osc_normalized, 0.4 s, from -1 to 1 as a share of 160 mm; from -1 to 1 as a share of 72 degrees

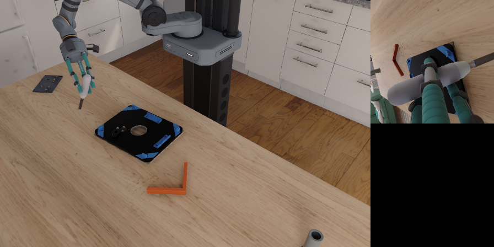R 584 -64 926, 28 74 -60, 52 -65 -56, 45. Base. Camera 1132 963 1651, -57 -52 -64, -67 74 0

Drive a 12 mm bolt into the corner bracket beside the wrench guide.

[0.119, 0.473, 0.119, 0.236, 0.059, -0.067, 0.53, 0.000, 0.000, 0.000]
